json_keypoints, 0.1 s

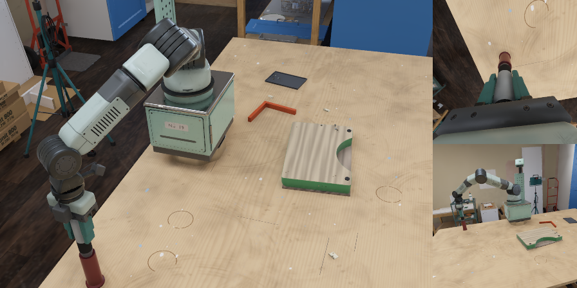R -40 -602 932, 0 -1 -100, 100 -7 0, 32. Camera 557 -1236 1749, -30 76 -58, 94 34 -5
{"arm": {"points": [-40.5, -600.6, 1051.7, -66.5, -599.9, 931.7, -14.2, -603.3, 931.7]}}

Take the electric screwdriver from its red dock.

{"arm": {"points": [-40.7, -600.5, 1052.3, -51.3, -600.9, 932.3, -31.2, -602.2, 932.2]}}
